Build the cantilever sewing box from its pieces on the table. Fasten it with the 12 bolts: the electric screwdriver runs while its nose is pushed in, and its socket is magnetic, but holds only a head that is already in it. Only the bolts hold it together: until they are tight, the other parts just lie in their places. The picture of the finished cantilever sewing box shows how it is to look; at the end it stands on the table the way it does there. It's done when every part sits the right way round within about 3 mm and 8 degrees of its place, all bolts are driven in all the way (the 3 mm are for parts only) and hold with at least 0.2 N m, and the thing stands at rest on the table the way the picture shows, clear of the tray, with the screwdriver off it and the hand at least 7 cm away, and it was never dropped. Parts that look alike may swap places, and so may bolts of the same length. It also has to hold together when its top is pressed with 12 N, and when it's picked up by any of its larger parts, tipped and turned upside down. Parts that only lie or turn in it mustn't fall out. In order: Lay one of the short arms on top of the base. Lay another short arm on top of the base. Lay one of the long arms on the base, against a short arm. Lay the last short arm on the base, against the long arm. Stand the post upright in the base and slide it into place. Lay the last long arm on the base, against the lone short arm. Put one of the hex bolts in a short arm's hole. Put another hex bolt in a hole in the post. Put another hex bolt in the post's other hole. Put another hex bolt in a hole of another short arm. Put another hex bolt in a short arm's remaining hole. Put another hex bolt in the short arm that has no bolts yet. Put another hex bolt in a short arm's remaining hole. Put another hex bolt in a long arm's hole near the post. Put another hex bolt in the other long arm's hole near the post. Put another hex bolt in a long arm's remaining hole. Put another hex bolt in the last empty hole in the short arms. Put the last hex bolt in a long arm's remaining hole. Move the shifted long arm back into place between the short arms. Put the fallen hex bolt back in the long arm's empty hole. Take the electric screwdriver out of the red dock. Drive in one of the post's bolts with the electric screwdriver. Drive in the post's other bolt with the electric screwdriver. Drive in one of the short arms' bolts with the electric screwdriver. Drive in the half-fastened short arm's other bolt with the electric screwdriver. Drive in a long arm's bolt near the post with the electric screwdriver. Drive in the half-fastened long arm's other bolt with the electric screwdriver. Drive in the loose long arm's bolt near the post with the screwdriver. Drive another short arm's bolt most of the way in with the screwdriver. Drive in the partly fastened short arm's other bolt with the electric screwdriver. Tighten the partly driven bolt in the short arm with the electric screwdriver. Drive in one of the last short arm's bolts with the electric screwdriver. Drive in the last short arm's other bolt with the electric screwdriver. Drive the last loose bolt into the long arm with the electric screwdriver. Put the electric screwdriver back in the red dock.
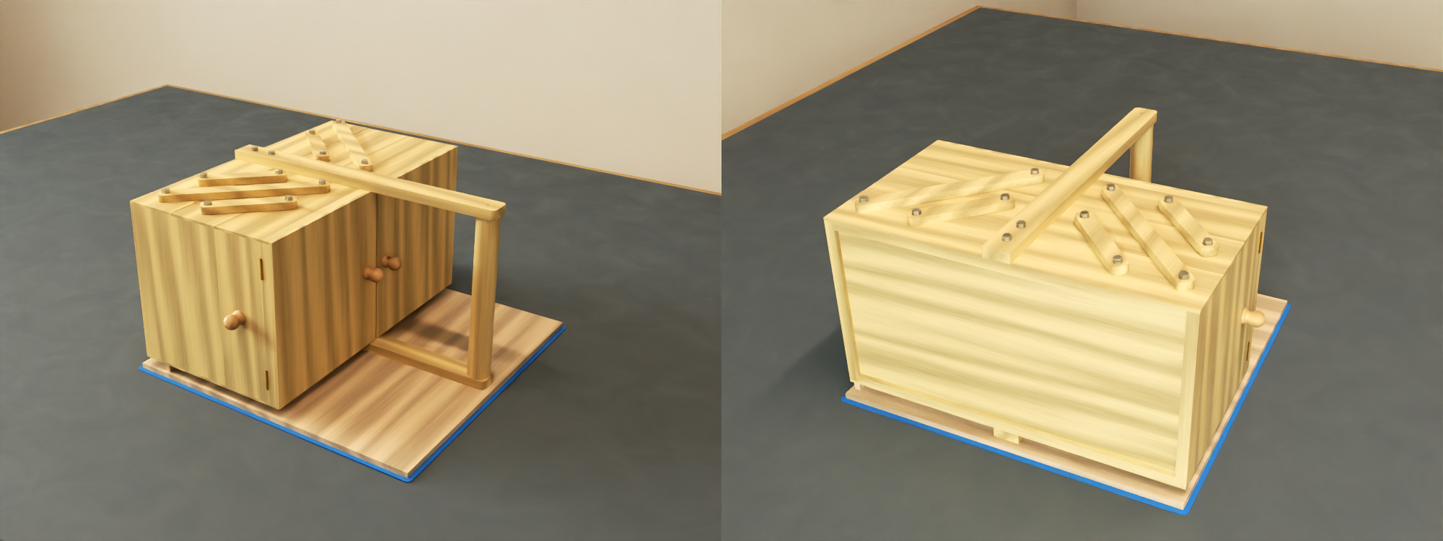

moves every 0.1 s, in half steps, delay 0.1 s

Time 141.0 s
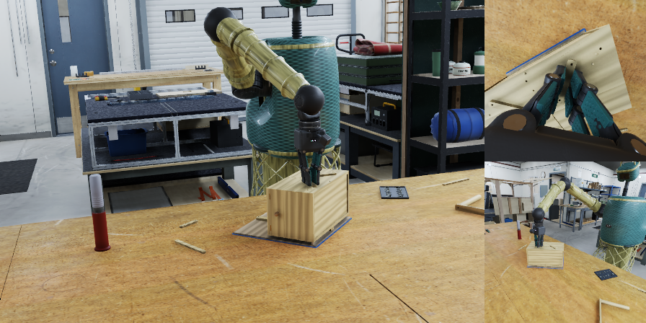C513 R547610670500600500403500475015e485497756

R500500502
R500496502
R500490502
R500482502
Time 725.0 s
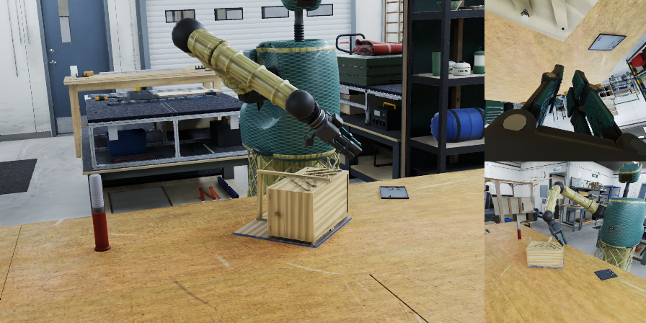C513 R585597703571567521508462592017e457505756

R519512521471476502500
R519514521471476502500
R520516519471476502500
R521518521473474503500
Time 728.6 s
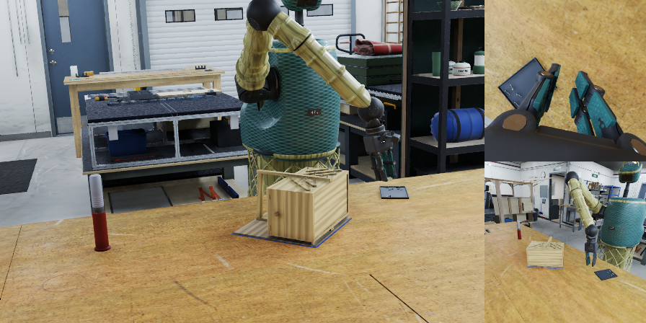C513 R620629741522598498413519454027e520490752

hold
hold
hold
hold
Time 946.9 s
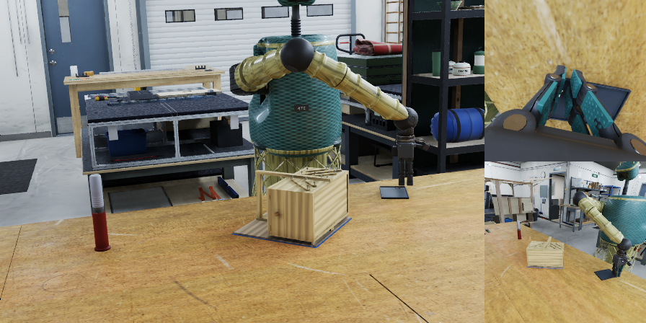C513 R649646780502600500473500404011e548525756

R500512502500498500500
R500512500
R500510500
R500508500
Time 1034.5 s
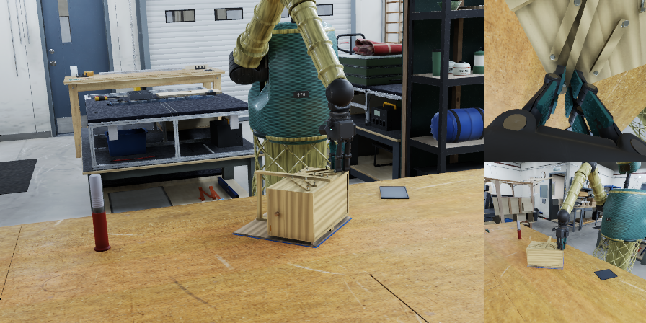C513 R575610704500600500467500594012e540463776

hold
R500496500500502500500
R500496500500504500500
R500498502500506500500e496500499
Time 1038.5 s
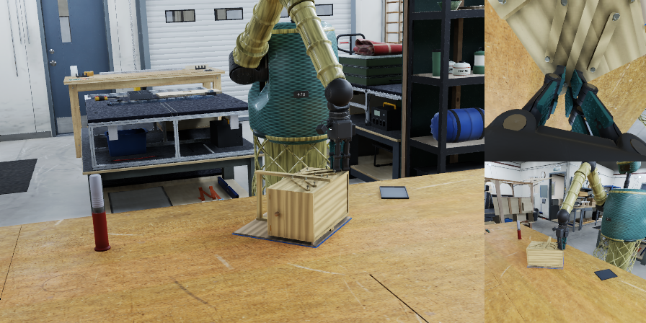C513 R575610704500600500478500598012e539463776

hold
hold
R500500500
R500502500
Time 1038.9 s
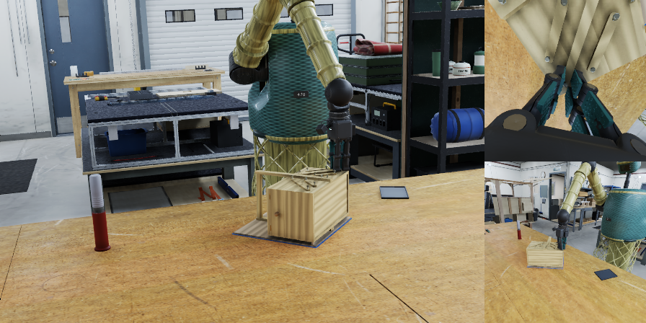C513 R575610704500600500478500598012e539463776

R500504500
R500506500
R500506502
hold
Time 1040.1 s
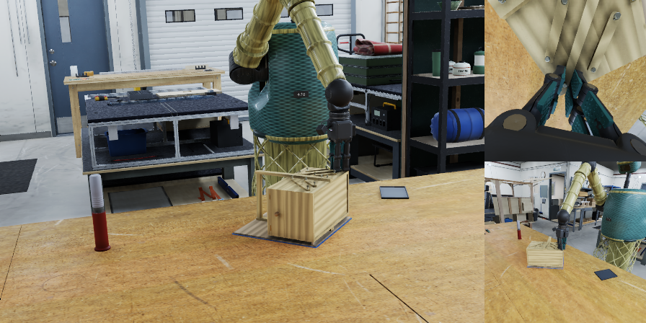C513 R575610704500600500478500598012e539463776

hold
hold
R498504500
hold
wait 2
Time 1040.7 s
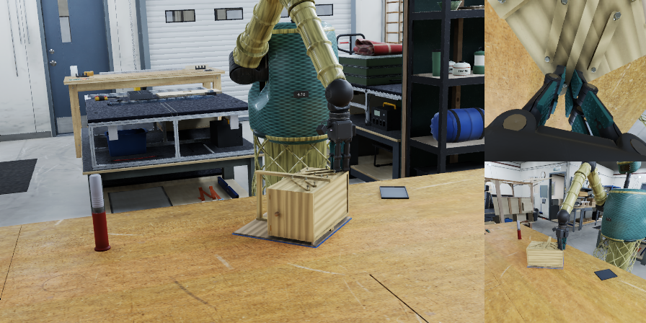C513 R575610704500600500478500598012e539463776

hold
Re450508479
hold
hold
hold
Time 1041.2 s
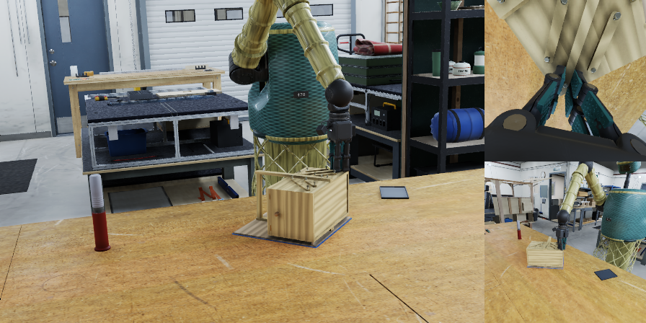C513 R575611704500600500478500598012e533464774

hold
hold
hold
hold
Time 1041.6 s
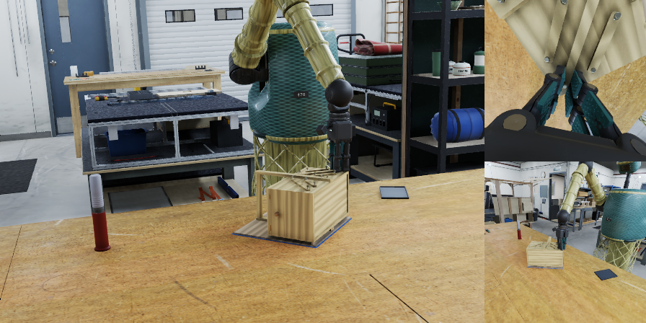C513 R575611704500600500478500598012e533464774

hold
hold
hold
hold
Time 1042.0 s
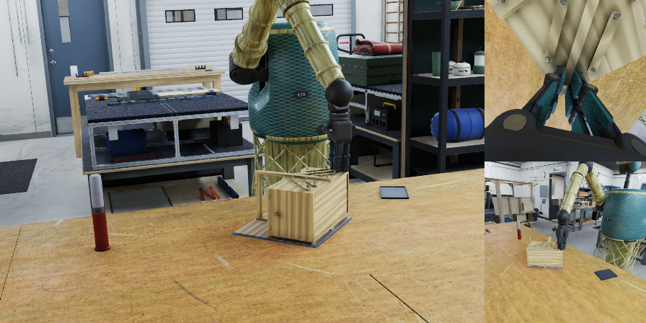C513 R575611704500600500478500598012e533464774

hold
hold
hold
hold
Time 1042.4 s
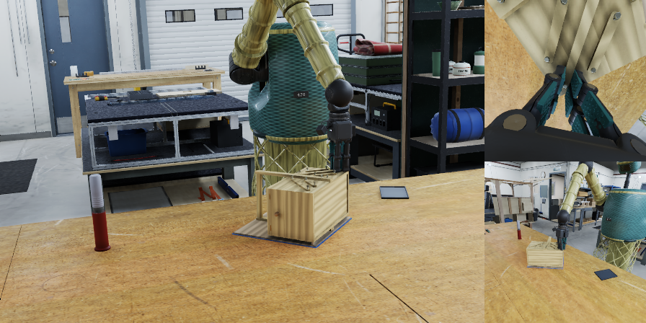C513 R575611704500600500478500598012e533464774

hold
hold
hold
hold
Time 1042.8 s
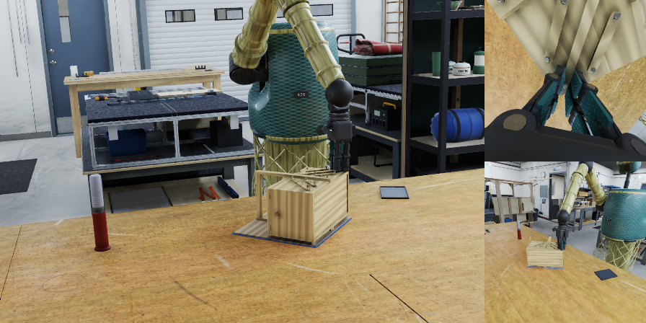C513 R575611704500600500478500598012e533464774

hold
hold
hold
hold
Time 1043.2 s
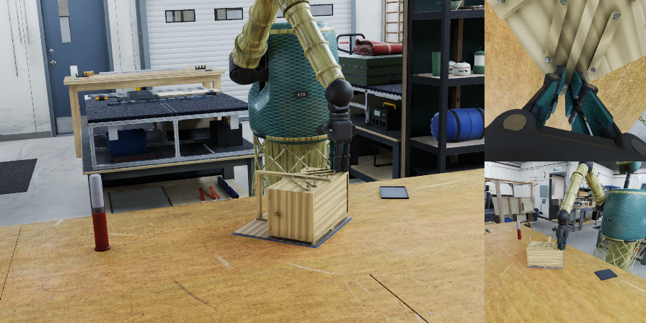C513 R575611704500600500478500598012e533464774

hold
hold
hold
hold
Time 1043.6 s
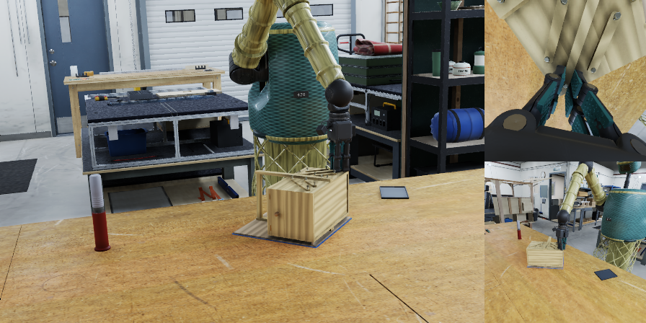C513 R575611704500600500478500598012e533464774

hold
hold
hold
hold
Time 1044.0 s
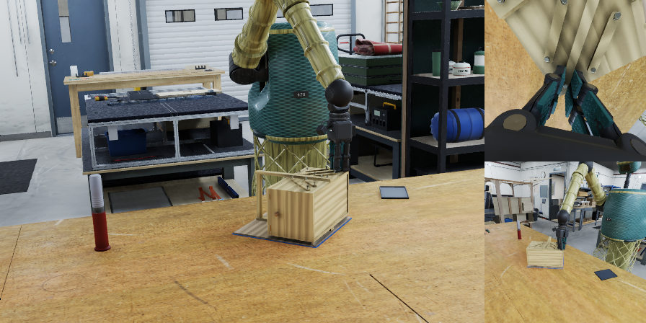C513 R575611704500600500478500598012e533464774

hold
hold
hold
hold
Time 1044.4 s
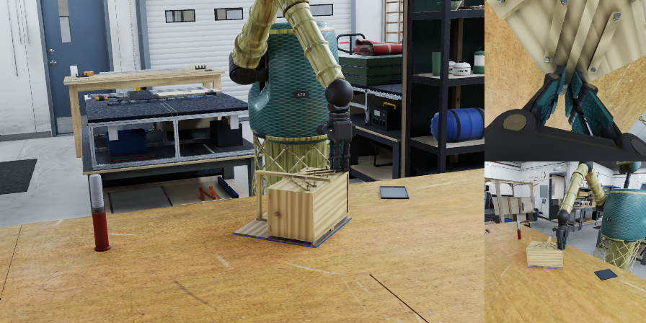C513 R575611704500600500478500598012e533464774

hold
hold
hold
hold
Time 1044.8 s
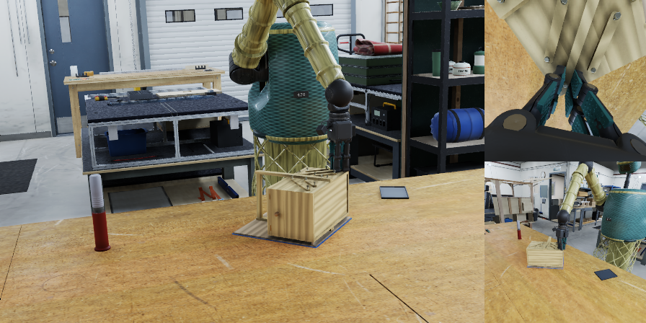C513 R575611704500600500478500598012e533464774

hold
hold
hold
hold
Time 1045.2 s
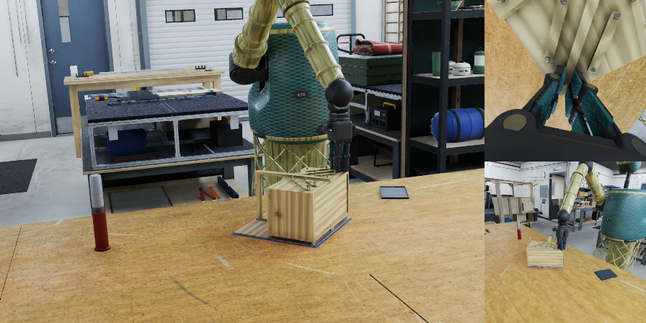C513 R575611704500600500478500598012e533464774

hold
hold
hold
hold
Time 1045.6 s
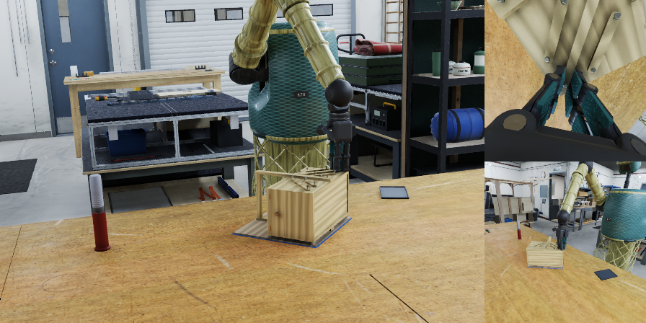C513 R575611704500600500478500598012e533464774

hold
hold
hold
hold
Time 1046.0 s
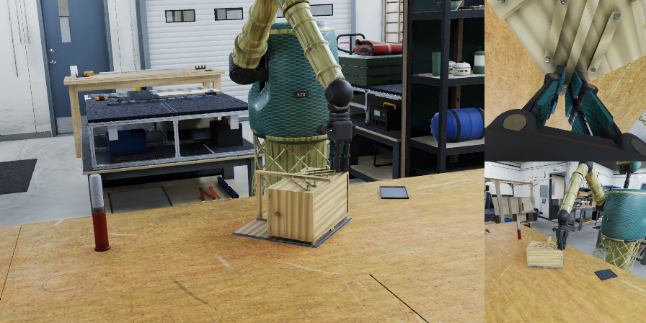C513 R575611704500600500478500598012e533464774

hold
hold
hold
hold
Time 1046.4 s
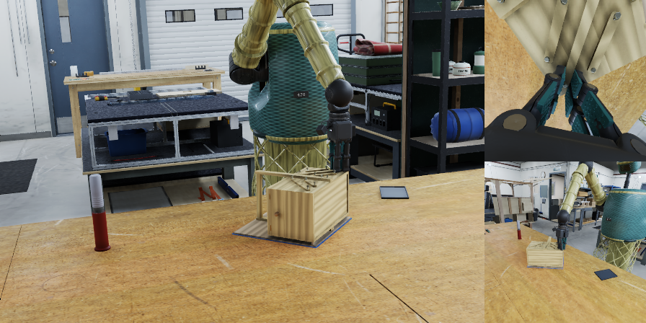C513 R575611704500600500478500598012e533464774

hold
hold
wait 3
R498500500500500500505
hold
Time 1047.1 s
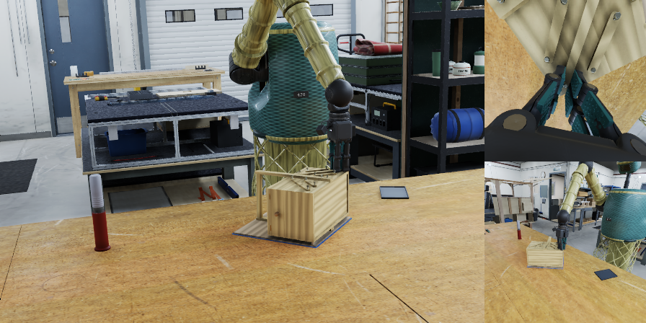C513 R575611704500600500478500598012e533464774

hold
hold
R502496500
R502490500
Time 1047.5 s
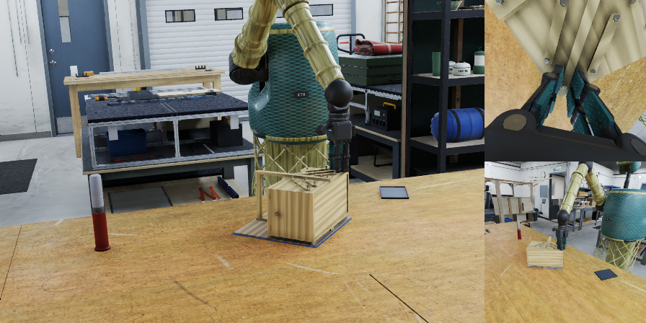C513 R574611704500600500478500598017e532464774

R500480500
R500470500
R502466500
R502474500
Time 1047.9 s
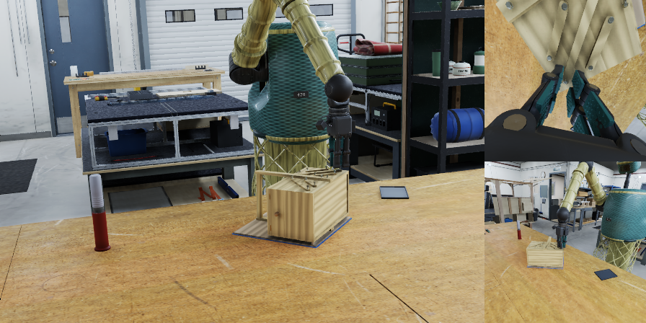C513 R574606704500600500478500598017e532462775

R500484500500500500509
R500494500
hold
hold
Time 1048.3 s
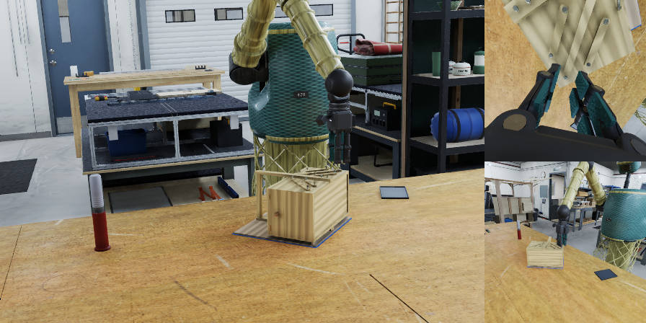C513 R575603704500600500478500598026e531459777

hold
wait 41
R500496500
R498494500
R490492499500504500500
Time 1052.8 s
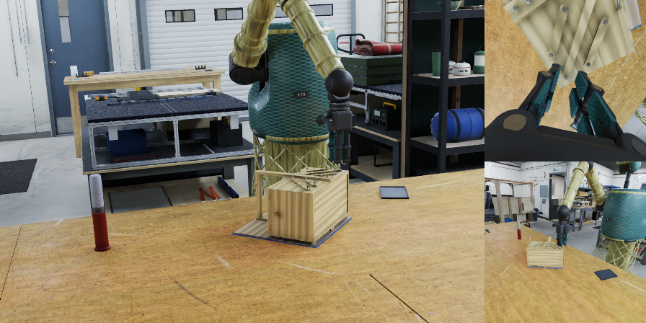C513 R575602704500600500478500598026e531459777

R482490498500508500506
R470486498500514500500
R460486499500520500515
R448486497500526500500
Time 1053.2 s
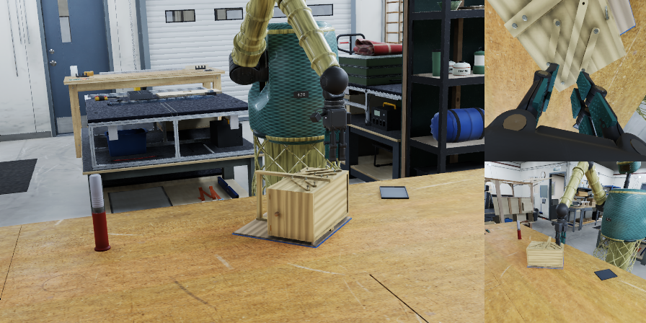C513 R570600704500600500486500599037e529458778

R438488494500528500511
R435486491500530500500
R434486493502532500511
R434484495500534502500
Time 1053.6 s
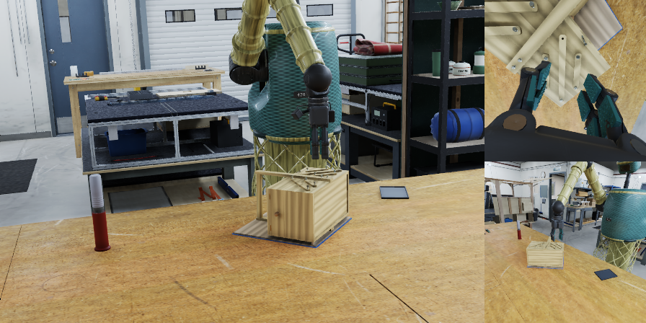C513 R557597702500600500507500600061e524454780

R436486498500534502507
R436486498500532500500
R432488495500532500500
R432486493500530500503
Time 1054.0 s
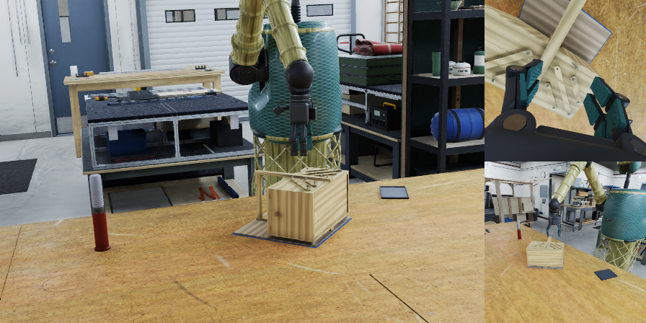C513 R542594702500600500532500595076e519451782

R438486496502528500500
R448490497500524502500
R460494495500520502500
R472496496500512502500
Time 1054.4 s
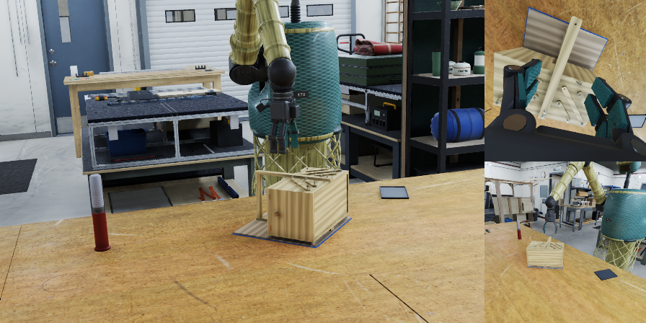C513 R530592701500600500550500587079e514449783

R484496498500508500500
R492498499
hold
hold
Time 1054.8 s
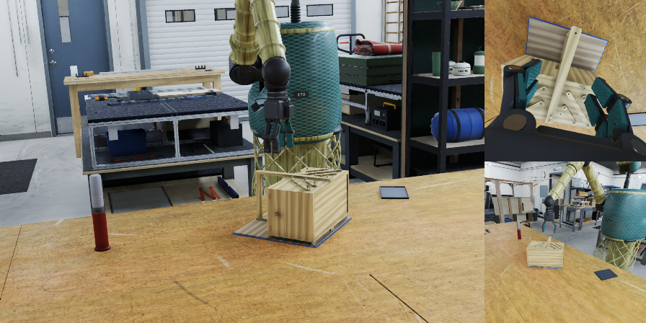C513 R527592700500600500554500584079e513448784

hold
hold
hold
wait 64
R500500500500500500495
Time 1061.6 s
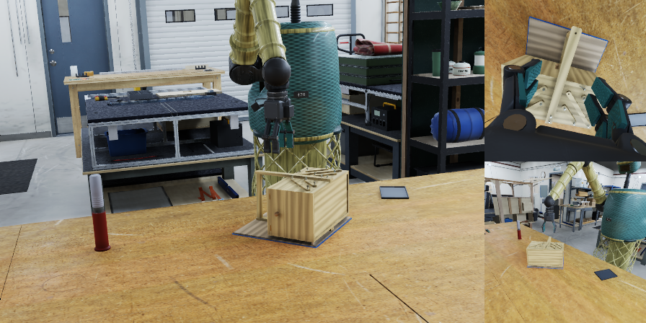C513 R527592700500600500554500584079e513448783

R500506500
R500516498500500500483
R501532496500498500500
R501546494500496500484
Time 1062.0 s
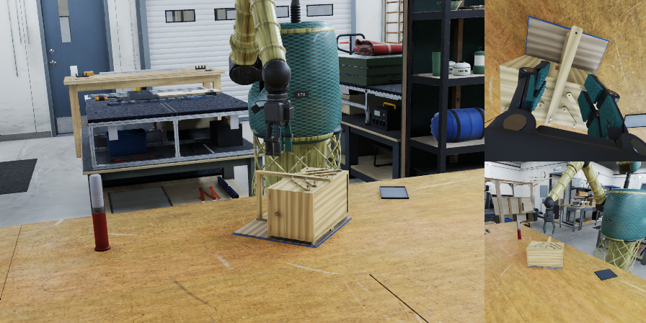C513 R527594700500600500554500584057e513449783

R501552494e512530471
R501550496500498500496
R500540498
R500532500
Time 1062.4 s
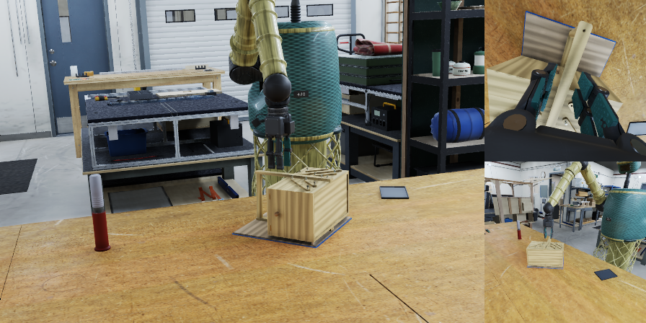C513 R527605698500600501552499585038e515455777

R498522500
R500516502
R502510502
hold
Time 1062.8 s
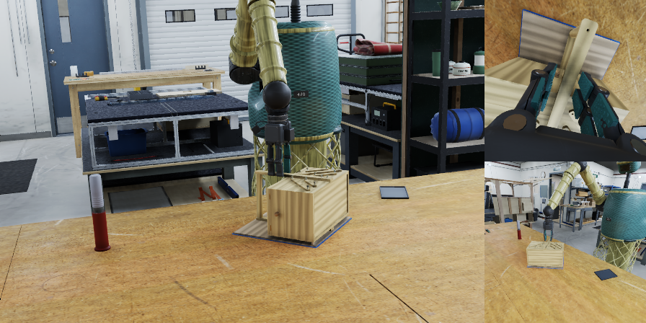C513 R526609698500600500552500585038e515459774

R500502500
hold
hold
R500498500
hold
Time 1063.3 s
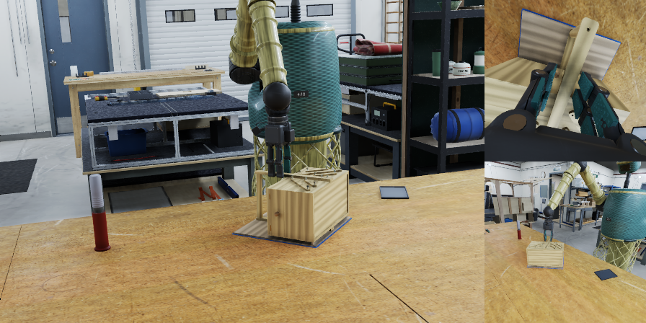C513 R526610698500600500552500585038e515459774

hold
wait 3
R500500500500500502494
hold
hold
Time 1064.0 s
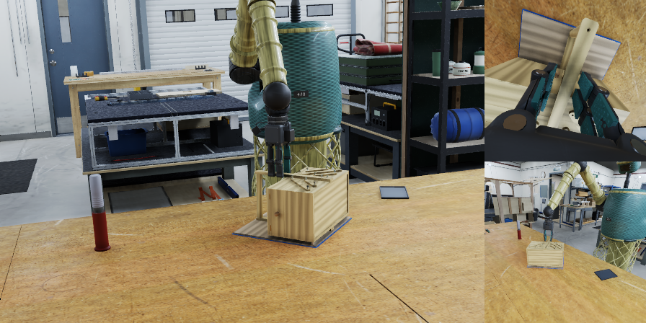C513 R526610698500600500552500585032e515459774

hold
R500498502500500500496
hold
R502500500500500500497
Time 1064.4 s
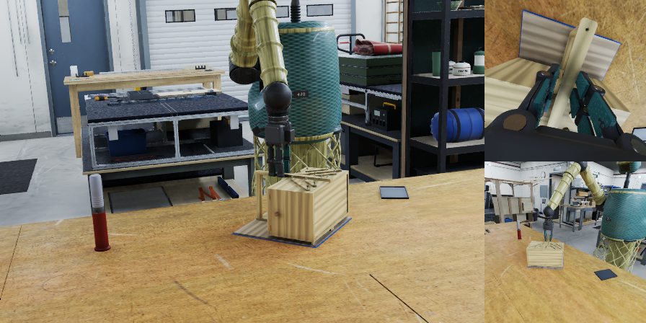C513 R526610698499600500552500585027e516459774

hold
R500500500500500500496
hold
R500498500500500500494
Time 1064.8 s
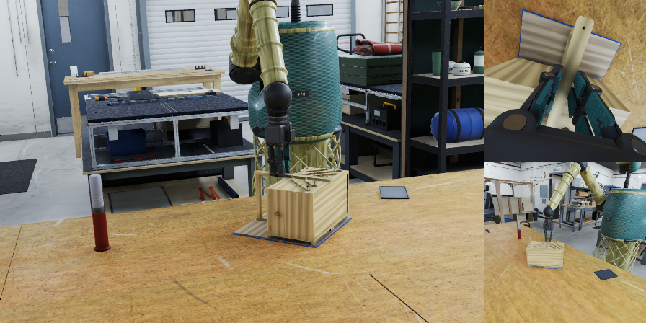C513 R526610698499600500552500585021e516459774

hold
hold
hold
hold
